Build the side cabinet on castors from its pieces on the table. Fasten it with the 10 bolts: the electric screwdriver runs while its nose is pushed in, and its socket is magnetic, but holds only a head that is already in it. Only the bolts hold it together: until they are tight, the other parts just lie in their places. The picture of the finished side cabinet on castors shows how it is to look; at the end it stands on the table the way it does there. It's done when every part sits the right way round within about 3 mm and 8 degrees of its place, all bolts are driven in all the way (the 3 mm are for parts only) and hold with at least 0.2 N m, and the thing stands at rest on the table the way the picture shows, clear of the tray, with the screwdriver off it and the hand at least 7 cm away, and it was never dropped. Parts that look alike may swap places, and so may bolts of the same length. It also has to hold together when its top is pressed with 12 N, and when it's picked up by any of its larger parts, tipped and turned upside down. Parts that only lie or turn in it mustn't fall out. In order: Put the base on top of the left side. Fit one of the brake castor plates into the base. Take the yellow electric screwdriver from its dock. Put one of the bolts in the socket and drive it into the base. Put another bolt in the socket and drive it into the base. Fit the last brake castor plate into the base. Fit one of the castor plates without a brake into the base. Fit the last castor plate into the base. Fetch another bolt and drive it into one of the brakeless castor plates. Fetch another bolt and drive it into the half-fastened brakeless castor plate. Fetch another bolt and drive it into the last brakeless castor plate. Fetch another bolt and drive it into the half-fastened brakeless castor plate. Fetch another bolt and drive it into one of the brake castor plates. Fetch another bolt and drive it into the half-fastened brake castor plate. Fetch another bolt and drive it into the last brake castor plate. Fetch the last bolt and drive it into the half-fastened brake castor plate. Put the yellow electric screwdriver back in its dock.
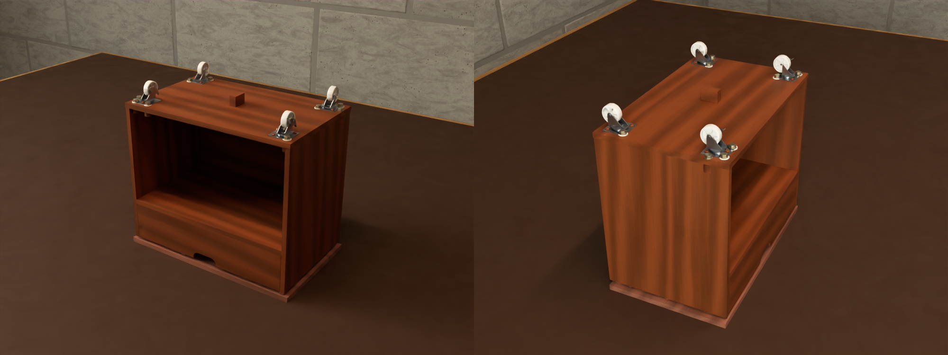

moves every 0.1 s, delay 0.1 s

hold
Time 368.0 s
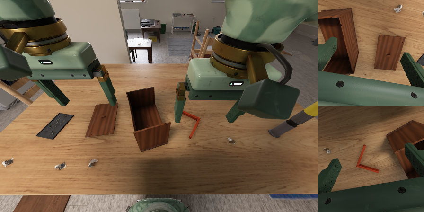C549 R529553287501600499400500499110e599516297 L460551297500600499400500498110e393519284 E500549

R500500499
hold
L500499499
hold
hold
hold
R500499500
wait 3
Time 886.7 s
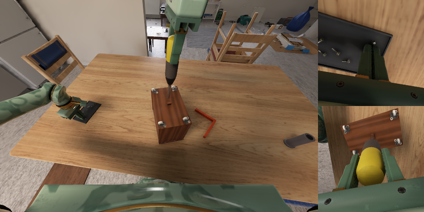C554 R512543323490600497486501599037e584505301 L391641329501600500477500403002e376560263 E500554

hold
hold
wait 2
L501499499
L503500499
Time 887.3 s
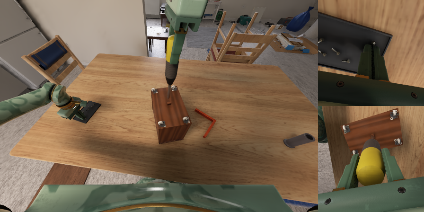C554 R511542323490600497486501599037e584505301 L391641329500600500477500403002e376560263 E500554

L506500498
L507500497
L505499498500500500505
L501497499
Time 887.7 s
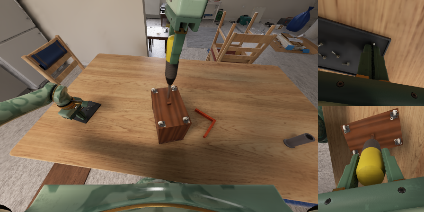C554 R511542323490600497486501599037e584505301 L393641329500600500477500403002e376560263 E500554

L499495501
L498494501
L499493500500499500504
L500491499500497500500
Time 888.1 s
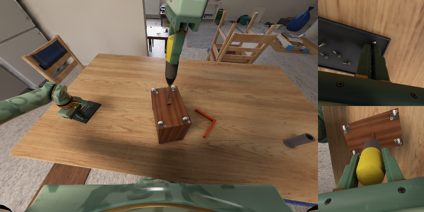C554 R511542323490600497486501599037e584505301 L393639329500600500477500403006e375559263 E500554

L501492498500497500503
L501494498500497500500
L500496498
hold
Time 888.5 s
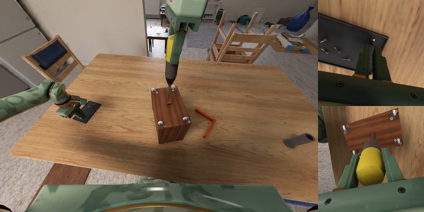C554 R511542323490600497486501599037e584505301 L393637328500600500481500402007e375558262 E500554

hold
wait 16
L500501499500502500500
L501504499500506500500
L501505499500507500500
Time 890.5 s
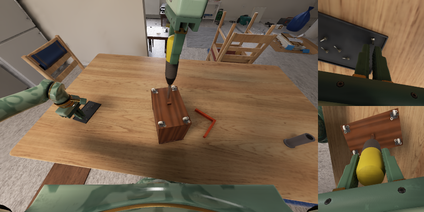C554 R511542323490600497486501599037e584505301 L393637328500600500480500402007e375558262 E500554

L500505499501505500500
L499505499
L500505499
L500505499
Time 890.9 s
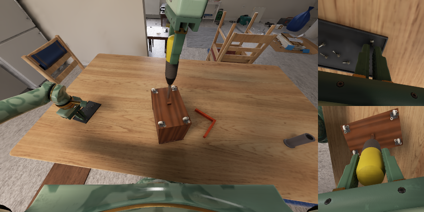C554 R511542323490600497486501599037e584505301 L393639328500600500474501404007e375559262 E500554

L500506499
L501506498
L501505498
L500504498
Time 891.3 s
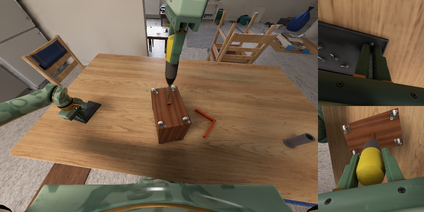C554 R511542323490600497486501599037e584505301 L393642328500600500474501404007e376560262 E500554

L500504499
L500499500
hold
hold
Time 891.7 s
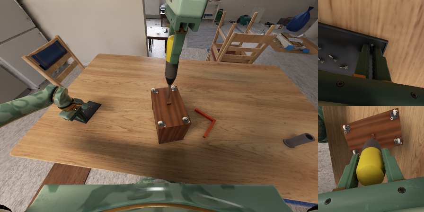C554 R511542324490600497486501599037e584505301 L393642328500600500474501404007e375560263 E500554

hold
hold
L500500499
hold
L500499499500500500497
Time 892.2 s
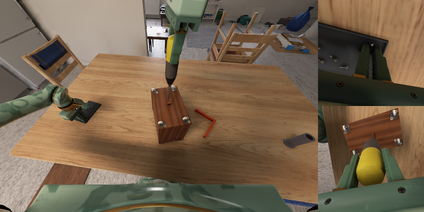C554 R511542323490600497486501599037e584505301 L393642328500600501474501404007e376560262 E500554

hold
hold
hold
hold
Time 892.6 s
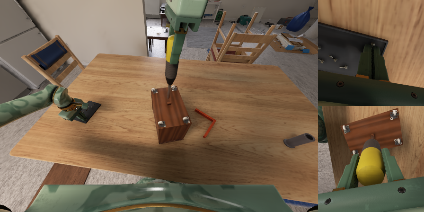C554 R511542323490600497486501599037e584505301 L393642328500600500474501404002e376560262 E500554

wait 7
L500497499
L500492499
L504485499500500498500
L514477497500499495500
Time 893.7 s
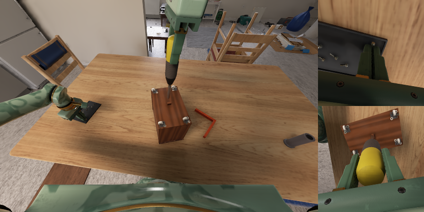C554 R511542323490600497486501599037e584505301 L394639327501600500474501404002e375559262 E500554

L528474495500498490500
L542476495499496483500
L551479496499496479500
L555479497500496477500
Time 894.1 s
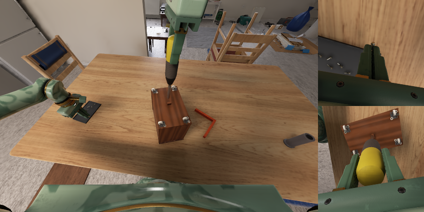C554 R511542324490600497486501599037e584505301 L407630326518598501478505403002e373557260 E500554

L556478498500495477500
L558477498499495477500
L559477497499496476500
L559477496499496476500
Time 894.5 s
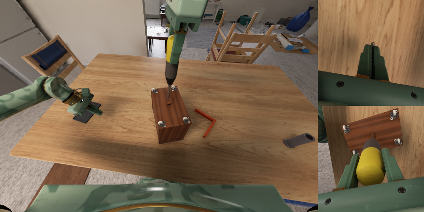C554 R511542323490600497486501599037e584505301 L430621326548588503487510401002e374559260 E500554

L558476496498496476500
L557475496498496476500
L555475495498497477500
L556475495497497477500
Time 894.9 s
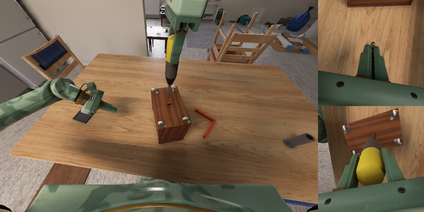C554 R511542323490600497486501599037e584505301 L456610324576565504496511401002e377565261 E500554

L556474495497497476500
L556474496497497476500
L556475497497497476500
L556477496497498476500
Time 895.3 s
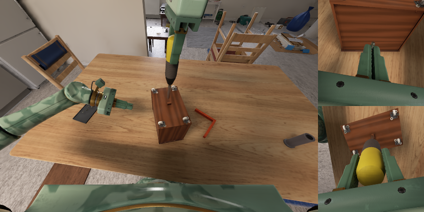C554 R511542323490600497486501599037e584505301 L476601323591541505502507400002e381573263 E500554

L555478496497498477500
L553478497497498478500
L549481498497498480500
L541492500498499487500
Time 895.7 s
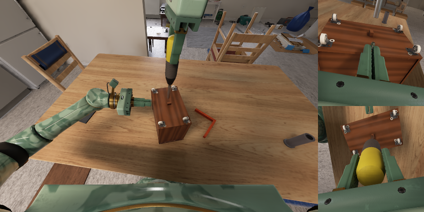C554 R511542323490600497486501599037e584505301 L498591323599511506506502400002e392587266 E500554

L532503501499499493500
L522507501
L513507500
L506506500
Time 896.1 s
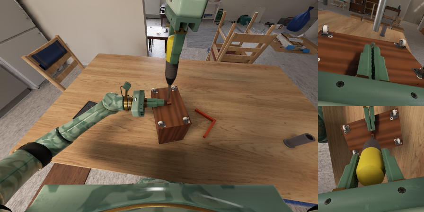C554 R511542323490600497486501599037e584505301 L510592323600502507507500400002e403595268 E500554

L502505500
hold
hold
L500501499
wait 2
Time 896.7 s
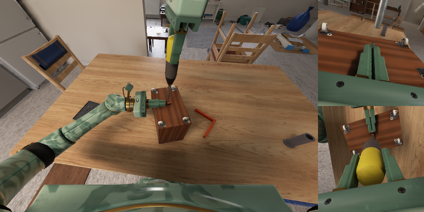C554 R511542323490600497486501599037e584505301 L511594323600502507507500400002e405596268 E500554

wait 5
R499499499
R496503499
R493507499
R493508499
R495506500
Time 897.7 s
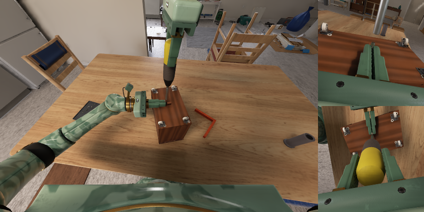C554 R510545323491600497486501599037e583506302 L511594323600502507507500400002e405596268 E500554

R498504500
R499502499 L500500499
R500501499
R500502499
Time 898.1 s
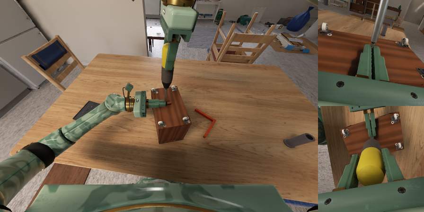C554 R508547323490600497486501599037e582508303 L510594323600502507507500400002e405596268 E500554

R500502499
R501502499
R501504499
R500504499
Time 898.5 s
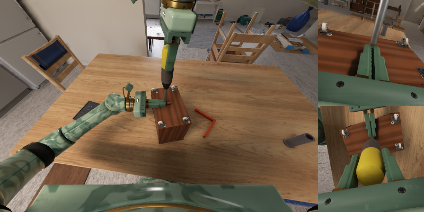C554 R509548323490599498486501599037e582508303 L511594324600502507507500400002e405596268 E500554

R500504499
hold
R501503499
R501502499
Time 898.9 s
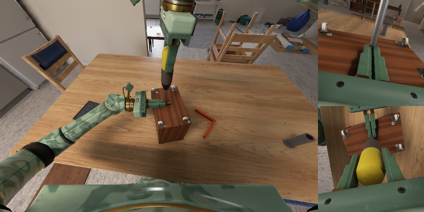C554 R508549323489599498486501599037e583509304 L511594324600503507507500400002e405596268 E500554

R501500499
R500498499
hold
hold
hold
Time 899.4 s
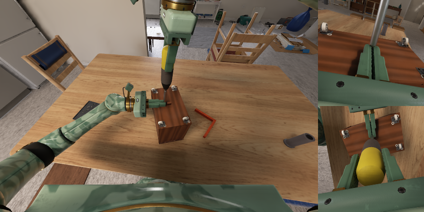C554 R508548323490599498486501599037e582509303 L511594323600503507507500400002e405596268 E500554

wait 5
R501498499
R501495499
R500495500
hold
R499499500
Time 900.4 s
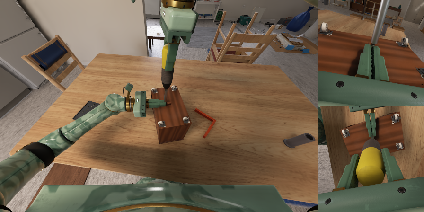C554 R508547323491600497486501599037e582508303 L510594323600502507507500400002e405596268 E500554

R500500500
R500501499
R500502499
R500502499
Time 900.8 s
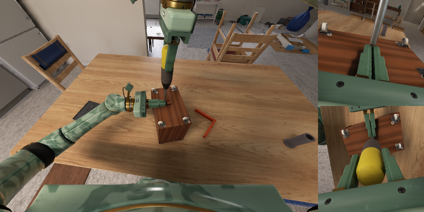C554 R508548323490600497486501599037e582508303 L511594323600502507507500400002e405596268 E500554

R501503499
R501504499
R500504499
R500504499
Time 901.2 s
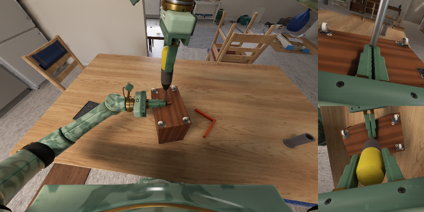C554 R508549323490599498486501599037e582509304 L511594324600503507507500400002e405596268 E500554

hold
hold
hold
R501500500
R501499500
